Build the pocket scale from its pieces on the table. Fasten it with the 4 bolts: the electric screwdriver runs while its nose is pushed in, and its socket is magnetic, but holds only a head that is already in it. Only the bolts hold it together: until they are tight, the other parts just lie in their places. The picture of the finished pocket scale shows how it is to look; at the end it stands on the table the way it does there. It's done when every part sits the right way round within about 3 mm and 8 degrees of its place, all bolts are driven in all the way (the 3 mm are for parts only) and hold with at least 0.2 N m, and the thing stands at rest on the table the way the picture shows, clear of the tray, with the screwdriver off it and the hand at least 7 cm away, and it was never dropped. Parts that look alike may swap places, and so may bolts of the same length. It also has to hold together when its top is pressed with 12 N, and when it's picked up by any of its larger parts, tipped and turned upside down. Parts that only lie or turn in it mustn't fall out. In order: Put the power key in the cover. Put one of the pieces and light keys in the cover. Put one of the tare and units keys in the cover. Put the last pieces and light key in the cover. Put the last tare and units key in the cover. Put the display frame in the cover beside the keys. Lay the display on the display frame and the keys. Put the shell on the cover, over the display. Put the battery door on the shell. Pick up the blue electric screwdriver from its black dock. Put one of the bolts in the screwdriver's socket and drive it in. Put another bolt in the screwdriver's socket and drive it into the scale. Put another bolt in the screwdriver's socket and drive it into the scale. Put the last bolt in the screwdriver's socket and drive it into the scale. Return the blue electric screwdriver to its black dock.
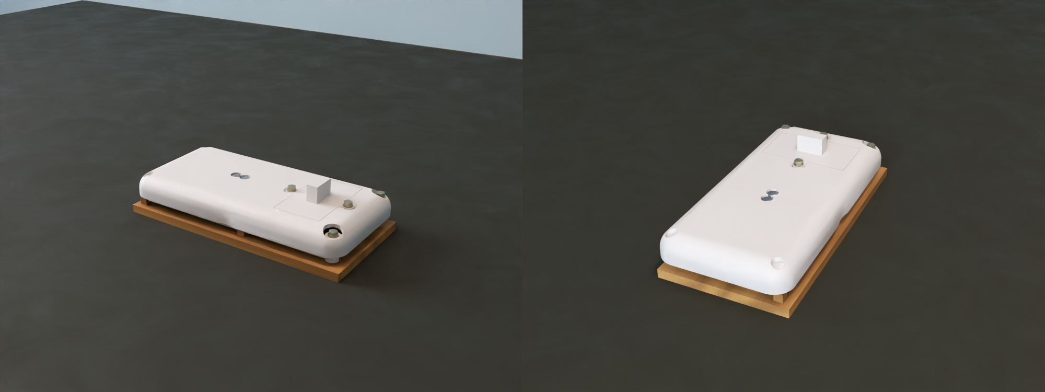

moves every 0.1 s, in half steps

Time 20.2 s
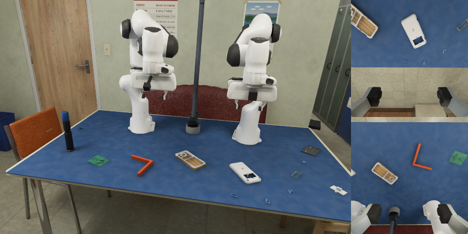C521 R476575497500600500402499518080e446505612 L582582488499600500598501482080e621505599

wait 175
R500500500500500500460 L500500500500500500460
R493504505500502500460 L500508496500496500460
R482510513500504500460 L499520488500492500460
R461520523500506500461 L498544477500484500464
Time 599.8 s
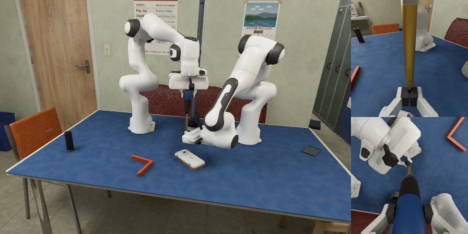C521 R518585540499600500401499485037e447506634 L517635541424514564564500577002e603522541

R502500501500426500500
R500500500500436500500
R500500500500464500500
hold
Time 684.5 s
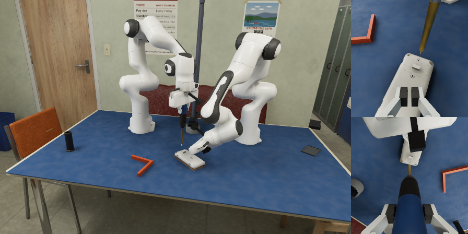C521 R512605535500600499435500424037e449505624 L524649519434563541553501585005e600519547

R500520500 L502546474480506468500
R500508500 L499536488488504480500
L500526496
L501514498
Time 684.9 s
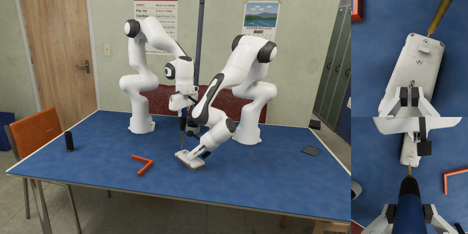C521 R512608535500600499435500424037e449505623 L525657516446576537556500583005e596522544

L499504502498498499500
hold
hold
hold
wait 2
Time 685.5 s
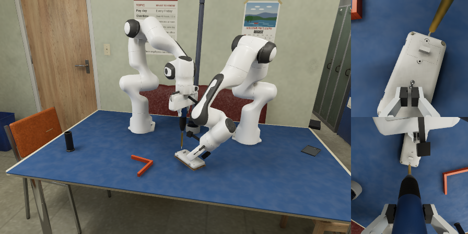C521 R512608535500600499435500424037e449505623 L525658516446577536556500583005e595522544

hold
hold
hold
hold
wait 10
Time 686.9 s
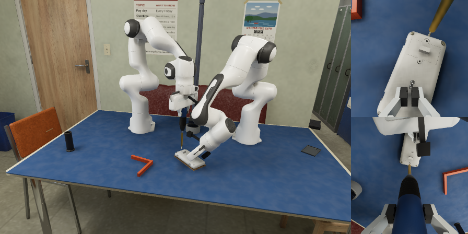C521 R512608535500600500435500424037e449505623 L525658516446577536556500583005e595522544

hold
hold
hold
hold
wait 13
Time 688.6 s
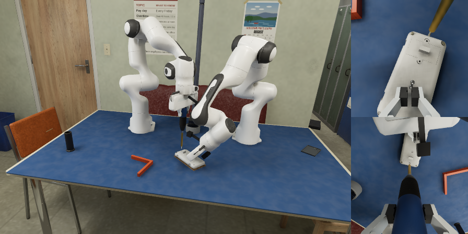C521 R512608535500600500435500424037e449505623 L525658516446577536556500583005e595522544

hold
hold
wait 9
R500500500 L500504500
R503506499 L498510499500502500500
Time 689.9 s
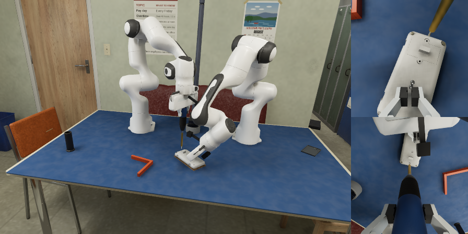C521 R512608535500600499435500424037e449505623 L525658516446577536556500583005e595523544

R504512497 L498514499
R504514497 L498512499
R501508498 L500508500
L500506500
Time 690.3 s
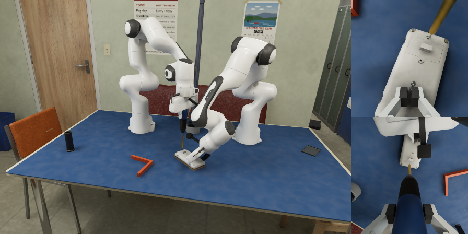C521 R513611534500600500435500424037e450505620 L525660516447576536556500583005e595524542

L501506498
R500498500
L501506498
hold
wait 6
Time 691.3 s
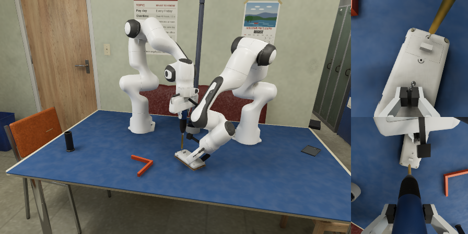C521 R513611534500600500435500424037e450505620 L525661516447576536557500583005e594525542

hold
hold
hold
hold
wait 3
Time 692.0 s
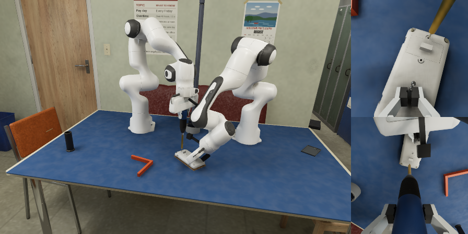C521 R513611534500600499435500424037e450505620 L525661516447576536557500582005e594525542

hold
hold
hold
hold
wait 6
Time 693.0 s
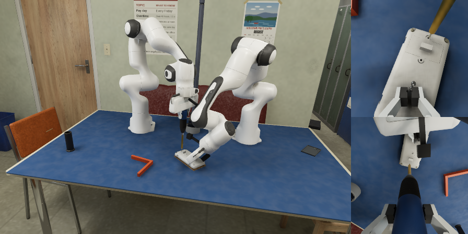C521 R513611534500600499435500424037e450505620 L525661516447576536557500582005e594525542

hold
hold
hold
hold
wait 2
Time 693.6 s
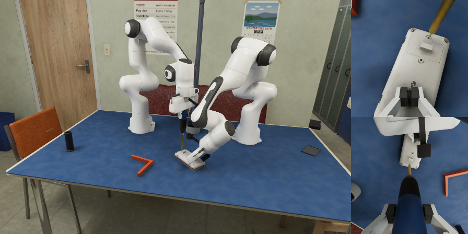C521 R513611534500600499435500424037e450505620 L525661516447576536557500582005e594525542

hold
hold
hold
hold
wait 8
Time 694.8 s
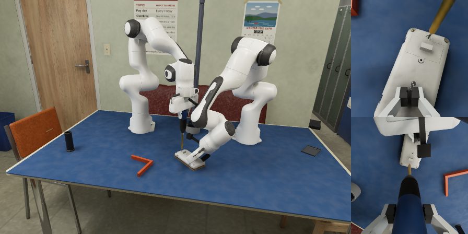C521 R513611534500600499435500424037e450505620 L525661516447576536557500582005e594525542

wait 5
R500500500
R498502499
R498504499
hold
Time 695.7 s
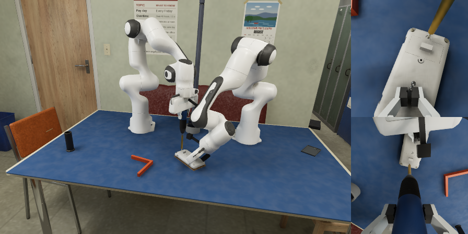C521 R512612534500600500435500424037e450505620 L525661516447576536557500582005e594525542

R500502500
R502502501
R502502501
hold
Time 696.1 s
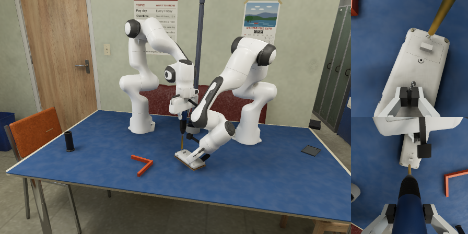C521 R513612534500600500435500424037e451505620 L525661516447576536557500582005e594525542

hold
hold
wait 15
R500500500
R500504500
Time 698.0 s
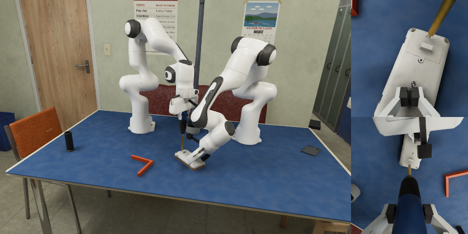C521 R513612534500600499435500424037e451505620 L525661516447576536557500582005e594525542

R498508499
R498508499
R498508499
R500508500 L502506501
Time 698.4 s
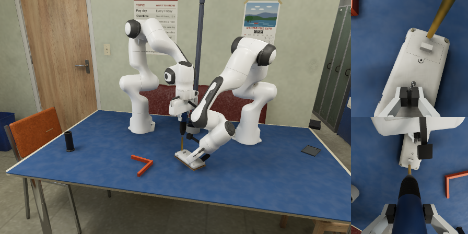C521 R513614534500600500436500424037e451505618 L525661516447576536557500582005e594525542

R500508500
R499508502
hold
hold
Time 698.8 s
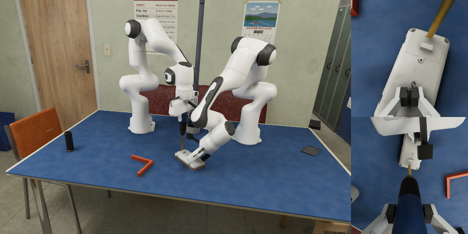C521 R513615534500600500435500424037e451505618 L525661516447576536556500583005e594525542

hold
hold
hold
hold
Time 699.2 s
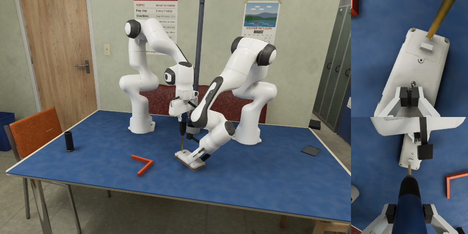C521 R513615534500600500435500424037e451505618 L525661516447576536556500583005e594525542

hold
hold
R500508500
hold
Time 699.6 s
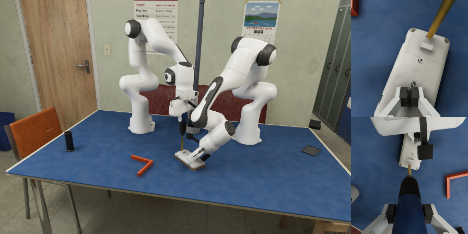C521 R513615534500600500435500424037e451505618 L525661516447576536556500583005e594525542

R499508502
hold
R499508502
hold
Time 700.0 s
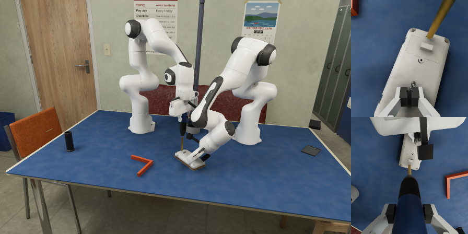C521 R513615534500600500435500424037e451505618 L525661516447576536556500583005e594525542

hold
R497508501
hold
R499510502
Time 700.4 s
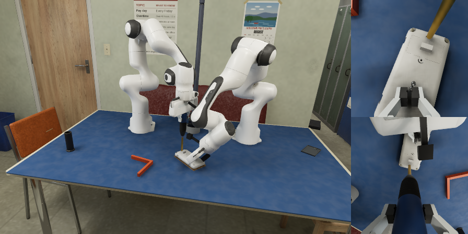C521 R513615534500600500436500424037e451505618 L525661516447576536556500583005e594525542

hold
hold
hold
hold
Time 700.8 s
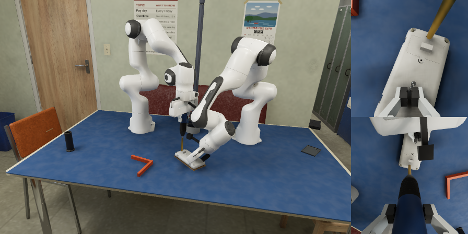C521 R513615534500600500435500424037e451505617 L525661516447576536556500583005e594525542

R497510501
hold
hold
R499508502
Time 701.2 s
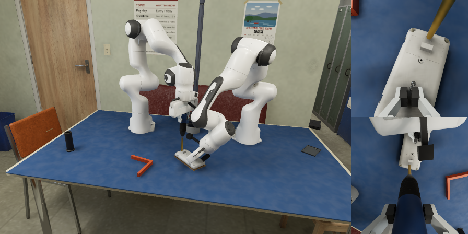C521 R513616534500600500435500424037e452505617 L525661516447576536556500583005e594525542

hold
R499510502
hold
hold
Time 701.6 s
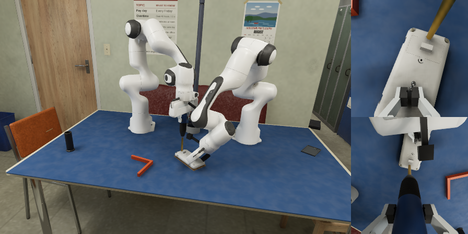C521 R513616534500600500435500424037e452505617 L525661516447576536556500583005e594525542

hold
hold
R499510502
hold
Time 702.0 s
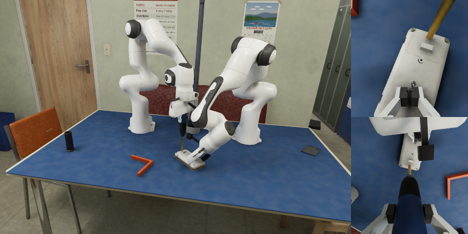C521 R513616534500600500435500424037e452505617 L525661516447576536556500583005e594525542

hold
hold
hold
R497510501
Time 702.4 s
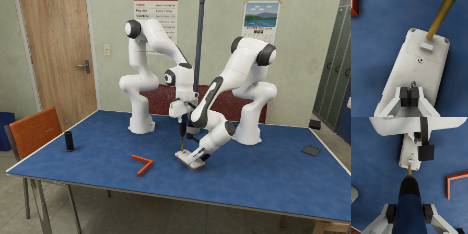C521 R513616534500600500435500424037e452505617 L525661516447576536556500583005e594525542

hold
hold
R499510502
hold
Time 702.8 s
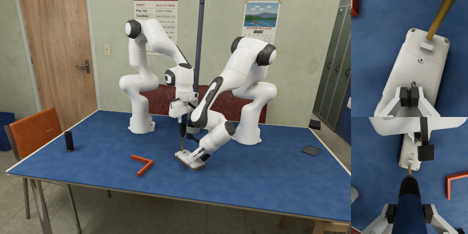C521 R513616534500600500435500424037e452505617 L525661516447576536556500583005e594525542

hold
hold
hold
hold
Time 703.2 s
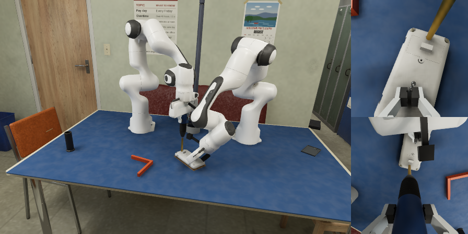C521 R513617534500600500435500424037e452505617 L525661516447576536556500583005e594525542

R499510502
hold
hold
hold
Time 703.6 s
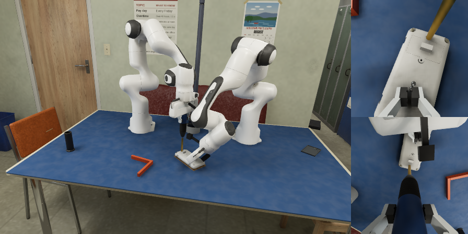C521 R513617534500600500436500424037e452505617 L525661516447576536556500583005e594525542

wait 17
R497512501
hold
R499510502
hold
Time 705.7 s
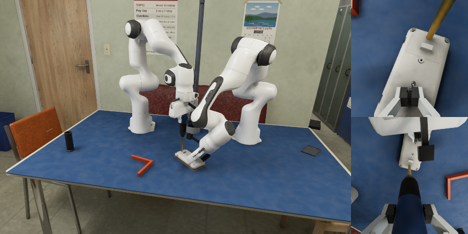C521 R513617534500600500435500424037e452505617 L525661516447576536556500583005e595525542

hold
hold
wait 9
R497504501
R497498501
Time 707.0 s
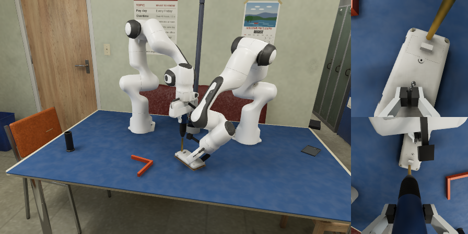C521 R513616534500600500435500424037e452505617 L525661516447576536556500583005e595525542

R499490502
R499486502
R500478500
R501468498
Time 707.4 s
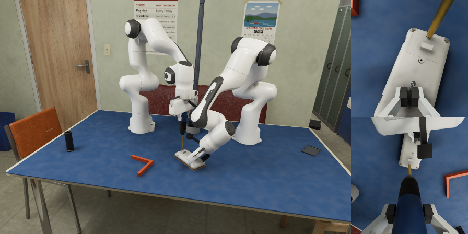C521 R512613534500600499435500424037e451505619 L525661516447576536556500583005e595525542

R501468498
R500476500
R500488500
hold
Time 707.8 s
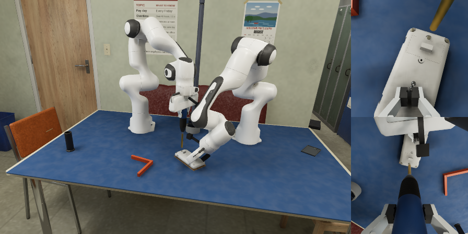C521 R513609534500600500435500424037e450505621 L525661516447576536556500583005e595525542

R500496500
hold
hold
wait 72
R500490500 L502496501
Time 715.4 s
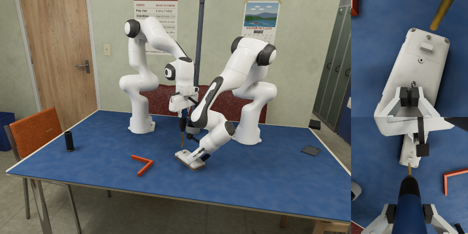C521 R513609534500600500435500424037e450505621 L525661516447576536556500583005e595525542

R501478498 L505482498
R505454489 L530474493503494495500
R510434480 L564478485505484489500
R515420474 L590488478508478484500
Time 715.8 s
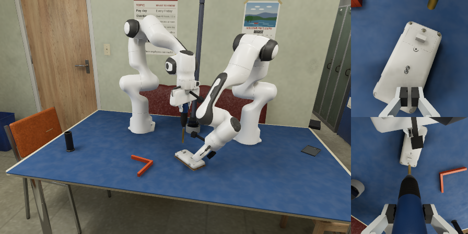C521 R514599531500600499435500424037e449505623 L534657513448578534550495587005e598520546

R519418471 L599494474511476483504
R518426473 L601498473511476483500
R515440479 L600502474509476482500
R509458487 L601502477509476482500
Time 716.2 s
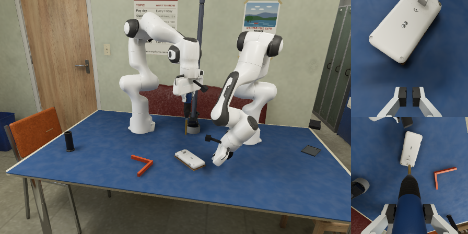C521 R517585526500600499435500424037e449505622 L555656508452582531532484593008e604517549

R506472492 L603502478509474482500
R503484495 L605498475509474482500
L605496475509476482500
L606496473508474484500
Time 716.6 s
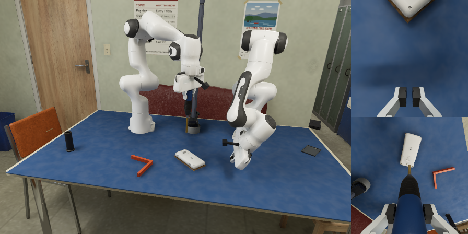C521 R518582525500600500435500424037e449505622 L577656502457586528512475596008e609514551

L606498477508474484500
L604500476508474484500
L600498474506474483500
L601498473505474485500
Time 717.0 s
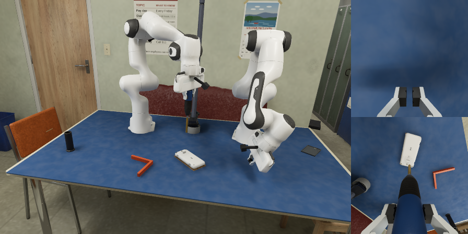C521 R518582525500600499435500424037e449505622 L598655497462589524490470595008e615514552

L603498474505472485500
L605500475505472485500
L603502478505472485500
L604502481505472485500
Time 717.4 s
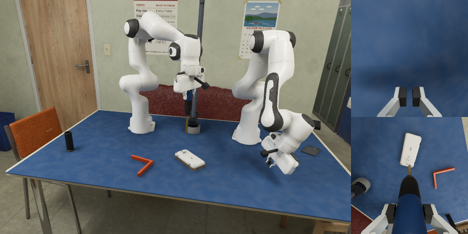C521 R518582525500600499435500424037e449505622 L620655492466592521467468589008e620514550

L602500484505472485500
L601498495504470484500
L600498510504468484500
L596502533503468486500
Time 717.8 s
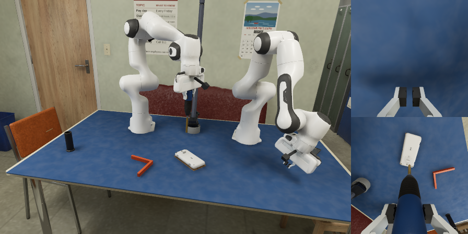C521 R518582525500600499435500424037e449505622 L642655492472595517445470578008e624515549

L589502550502470487500
L583502562500470487500
L578500571500470487500
L574500575501470489500
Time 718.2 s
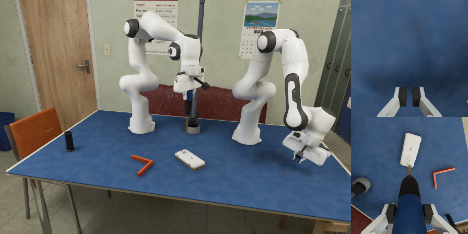C521 R518582525500600500435500424037e449505622 L659655505477597511427475563008e629513554

L573500577501470489500
L573502577501470489500
L574500575501470489500
L575498574501470489500
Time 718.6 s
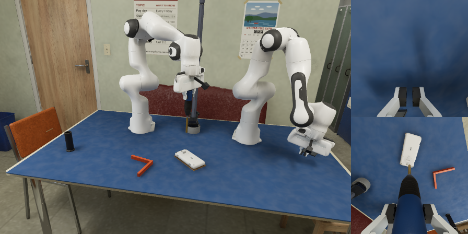C521 R518582525500600500435500424037e449505622 L675655521482598507413481545008e633511560

L576498572501470489500
L577500575501472489500
L580500576501470489500
L577500577501470489500
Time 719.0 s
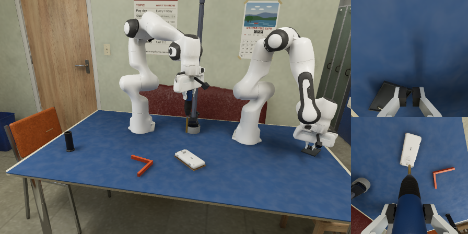C521 R518582525500600499435500424037e449505622 L692655536488599503404488525008e638511564

L573500577501470489500
L570502574501470489500
L569506571501470489500
L567516567501470489500
